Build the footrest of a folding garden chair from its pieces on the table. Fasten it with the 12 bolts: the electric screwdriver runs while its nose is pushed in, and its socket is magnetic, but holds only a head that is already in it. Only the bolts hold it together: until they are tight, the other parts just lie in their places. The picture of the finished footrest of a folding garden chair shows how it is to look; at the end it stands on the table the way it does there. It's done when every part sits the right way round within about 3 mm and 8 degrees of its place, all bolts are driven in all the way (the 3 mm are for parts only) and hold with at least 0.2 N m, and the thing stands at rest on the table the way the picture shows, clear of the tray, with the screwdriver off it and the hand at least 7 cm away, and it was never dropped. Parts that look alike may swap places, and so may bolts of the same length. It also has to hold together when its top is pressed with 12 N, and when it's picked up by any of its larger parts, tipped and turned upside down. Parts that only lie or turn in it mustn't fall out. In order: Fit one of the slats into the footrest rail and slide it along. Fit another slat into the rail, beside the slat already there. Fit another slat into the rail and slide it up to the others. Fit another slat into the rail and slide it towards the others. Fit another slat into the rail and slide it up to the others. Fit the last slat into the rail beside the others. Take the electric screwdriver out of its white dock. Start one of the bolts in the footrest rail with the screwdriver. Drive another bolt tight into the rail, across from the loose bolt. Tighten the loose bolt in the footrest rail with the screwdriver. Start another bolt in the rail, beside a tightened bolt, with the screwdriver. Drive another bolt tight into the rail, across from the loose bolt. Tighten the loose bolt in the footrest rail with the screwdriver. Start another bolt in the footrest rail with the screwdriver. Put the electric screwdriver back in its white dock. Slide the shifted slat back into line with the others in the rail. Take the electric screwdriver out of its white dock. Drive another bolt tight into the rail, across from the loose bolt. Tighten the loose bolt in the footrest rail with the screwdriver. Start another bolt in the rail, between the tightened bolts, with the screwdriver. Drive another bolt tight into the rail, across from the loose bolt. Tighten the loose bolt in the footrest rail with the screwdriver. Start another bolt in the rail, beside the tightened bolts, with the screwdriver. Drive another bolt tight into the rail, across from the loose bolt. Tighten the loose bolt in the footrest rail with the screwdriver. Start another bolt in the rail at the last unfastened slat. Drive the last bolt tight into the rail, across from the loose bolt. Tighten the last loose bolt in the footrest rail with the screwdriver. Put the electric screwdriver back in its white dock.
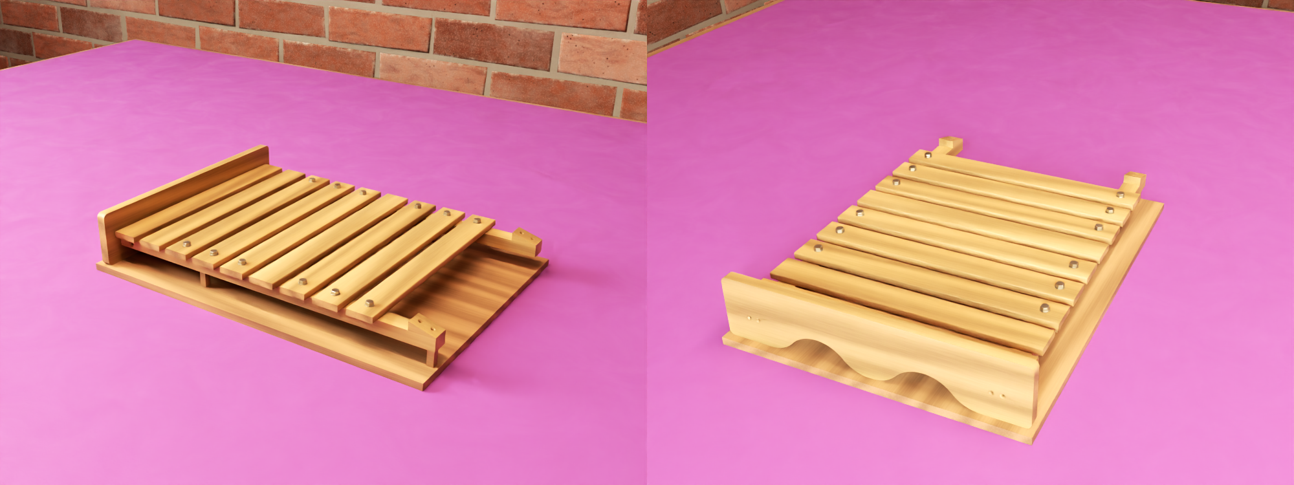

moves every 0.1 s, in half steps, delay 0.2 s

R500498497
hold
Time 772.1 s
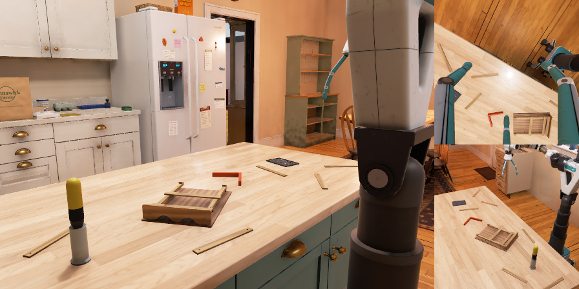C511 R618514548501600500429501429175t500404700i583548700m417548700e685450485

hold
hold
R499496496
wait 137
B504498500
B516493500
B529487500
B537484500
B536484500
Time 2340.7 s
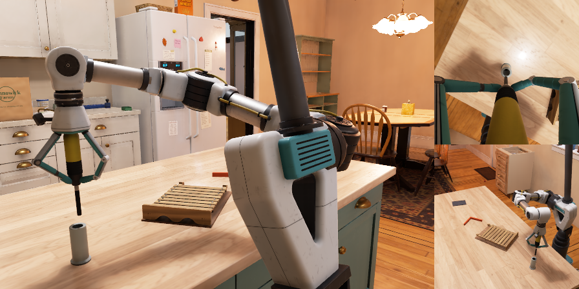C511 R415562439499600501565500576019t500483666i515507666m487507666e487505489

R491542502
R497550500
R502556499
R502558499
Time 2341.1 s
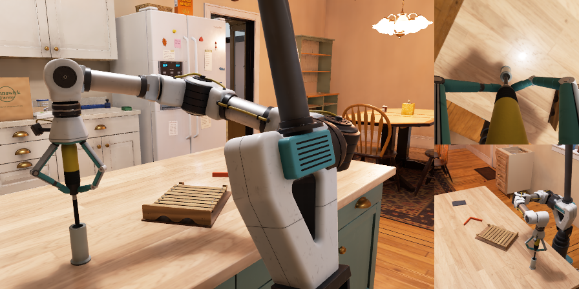C511 R413569440499600501565500576019t500483666i515507666m487507666e486509489

R500560500i474482477
R500560500
R502552499i474482478
R503544497
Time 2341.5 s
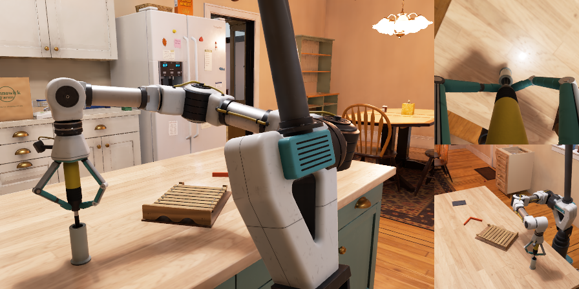C511 R413580441499600501565500576019t500483666i515507666m487507666e486515491

R502528496
hold
hold
hold
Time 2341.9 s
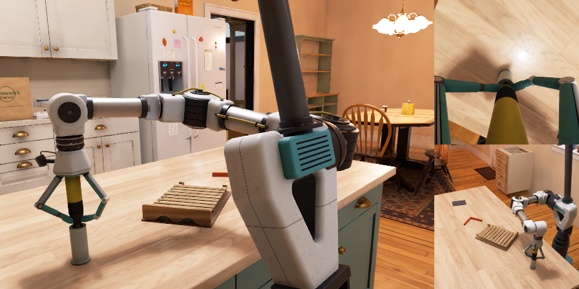C511 R413586441499600501565500576019t500483666i515507666m487507666e485518492

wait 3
R500498497
R500502497
R500506497
R502508499
R502508499
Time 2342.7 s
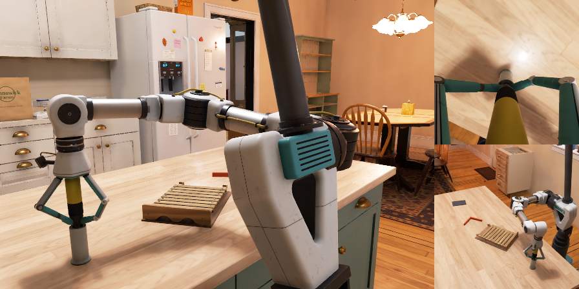C511 R413587440499600501565500576019t500483666i515507666m487507666e485518492

R500506500
R500506497
R500506497
R500496497t500520486
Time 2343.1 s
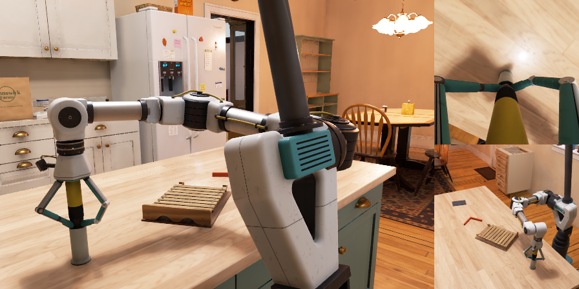C511 R413589441499600501565500576019t500483666i515507666m487507666e485519492

hold
hold
Rt500521486
Rt500522485
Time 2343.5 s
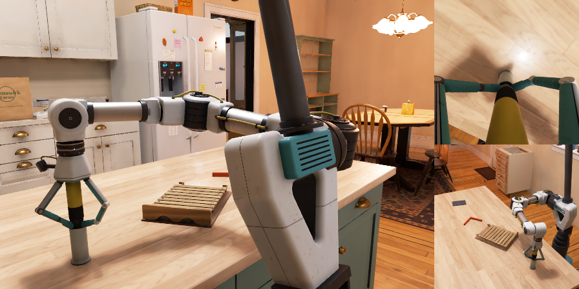C511 R413589441499600501565500576019t500483666i515507666m487507666e485519492

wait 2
R500498497t500518489i478485483m515490489
Rt500507496i491494495m506496496
Rt500499500i500500501m500500501
Rt500499500m499500500
Rt500499499i501500499m499500499
Rt500498500i501500499m499500499
Rt500499500
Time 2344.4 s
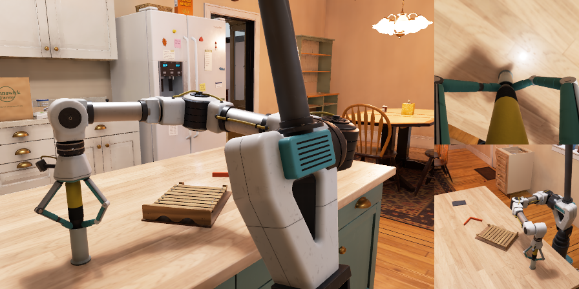C511 R413589441498600501565500576024t500481666i516508668m485508667e485519492

Rt500499500i500500499m500500499
Rt500498500i501500499m499501499
Rt500490501i508505499m491506500
Rt500487504i510507499m489508500
